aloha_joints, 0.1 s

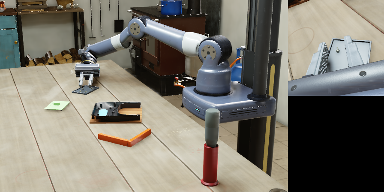R joints 54 85 27 51 106 55, 521 -355 35, 33 82 -46, 93 -37 0, 30. Torso joints 430. Base. Camera 966 1583 604, -34 -89 -30, -94 35 -1
[0.946, 1.476, 0.466, 0.890, 1.850, 0.961, 0.28, 0.430, 0.000, 0.000, 0.000]

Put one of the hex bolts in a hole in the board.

[0.948, 1.487, 0.453, 0.894, 1.861, 0.965, 0.28, 0.430, 0.000, 0.000, 0.000]
